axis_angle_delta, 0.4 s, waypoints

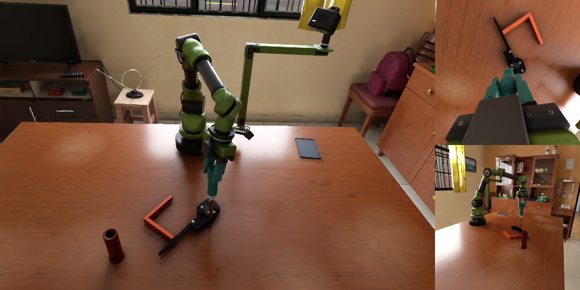R 440 65 230, 9 -14 -99, -85 -53 0, 37. Camera 1037 26 797, -79 7 -61, 4 100 5

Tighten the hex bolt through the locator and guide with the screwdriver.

position: 0.0 0.0 -0.6; rotation: 0.69 0.72 -0.05 0.5; gripper: 2.7
